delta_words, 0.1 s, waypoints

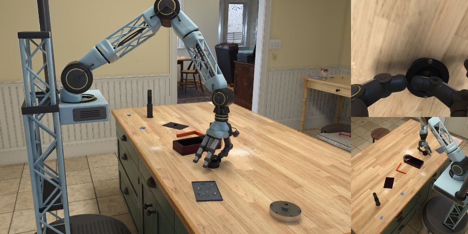R 193 571 1378, -5 100 -4, -81 -7 -59, 5, tips 0 -16 158, 30 100 174, 0 13 161, -30 105 172. Camera 1362, 0 26 96, 100 0 0

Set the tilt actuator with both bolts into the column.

R up 6 tipaway 1 close 5t500505497i500499501m500487492r500503498
